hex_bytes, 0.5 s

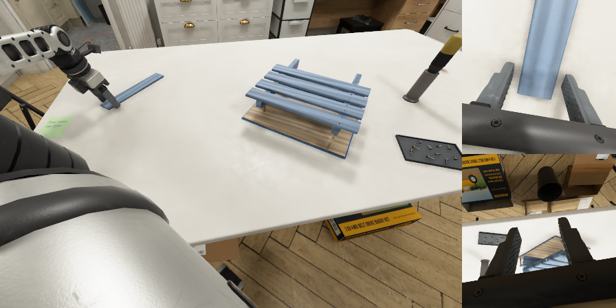R 446 214 -7, -18 87 47, -94 0 -35, 47. L -412 384 569, 13 97 22, 86 0 -51, 60. Base. Head 39 49. Camera 398, 0 76 65, 100 0 0

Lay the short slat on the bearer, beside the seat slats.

8008008008008008009237798037D1800800800B58800800800800800
